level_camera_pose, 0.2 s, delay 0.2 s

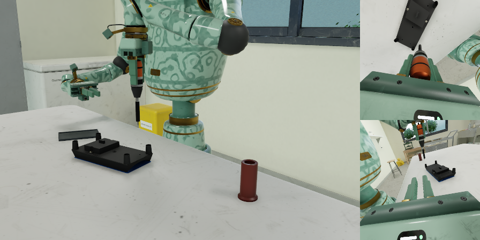R -324 242 1312, 66 7 -75, -75 0 -66, 15. L -127 148 1039, 0 100 0, 31 0 95, 36. Base. Camera 395, 0 25 97, 100 0 0
R419561578566507425425500434015 L468537510500600500531500595036 B500500500

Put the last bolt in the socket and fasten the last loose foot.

R416557584566506425425500434015 L475546500500600500531500595027
